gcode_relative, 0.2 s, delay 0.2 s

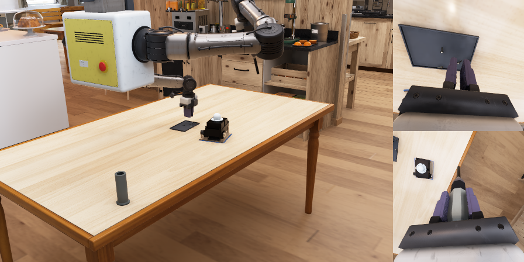R 507 -331 489, 42 0 -91, 52 -82 24, 30. L 597 92 57, 0 5 -100, 100 3 0, 11. Base. Camera -1072 -1215 733, 75 57 -34, 59 -80 -3

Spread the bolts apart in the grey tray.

T1 G91 G1 X0.0 Y0.0 Z0.0 A0.0 B0.0 C0.0 S0.0
T2 G91 G1 X0.2 Y-0.4 Z0.0
